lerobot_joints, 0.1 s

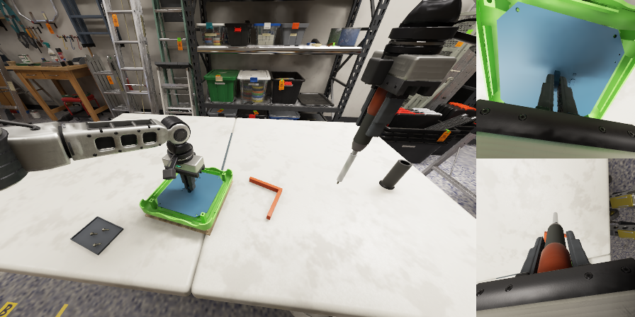R joints 136 60 -110 102 116 -105 146, 389 -300 324, 0 0 -100, -97 25 0, 35. L joints 91 25 -104 81 93 -77 31, 506 114 66, 0 0 -100, 40 92 0, 8. Torso joints 342. Base. Head -6 38. Camera 126 -9 468, 78 -8 -62, -10 -99 0
{"right_j1.pos": 135.7, "right_j2.pos": 59.8, "right_j3.pos": -109.9, "right_j4.pos": 101.9, "right_j5.pos": 115.9, "right_j6.pos": -105.0, "right_j7.pos": 146.4, "right_grip.pos": 31, "left_j1.pos": 91.2, "left_j2.pos": 25.4, "left_j3.pos": -103.6, "left_j4.pos": 80.7, "left_j5.pos": 93.1, "left_j6.pos": -77.2, "left_j7.pos": 31.2, "left_grip.pos": 7, "t1.pos": 341.9, "forward.pos": 0.0, "left.pos": 0.0, "turn_left.pos": 0.0, "pan.pos": -5.9, "tilt.pos": 38.0}

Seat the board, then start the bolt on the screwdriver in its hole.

{"right_j1.pos": 135.7, "right_j2.pos": 59.8, "right_j3.pos": -109.8, "right_j4.pos": 101.9, "right_j5.pos": 115.9, "right_j6.pos": -105.1, "right_j7.pos": 146.4, "right_grip.pos": 0, "left_j1.pos": 91.1, "left_j2.pos": 25.3, "left_j3.pos": -103.5, "left_j4.pos": 80.2, "left_j5.pos": 93.2, "left_j6.pos": -77.2, "left_j7.pos": 31.1, "left_grip.pos": 0, "t1.pos": 342.0, "forward.pos": 0.0, "left.pos": 0.0, "turn_left.pos": 0.0, "pan.pos": -6.0, "tilt.pos": 38.0}
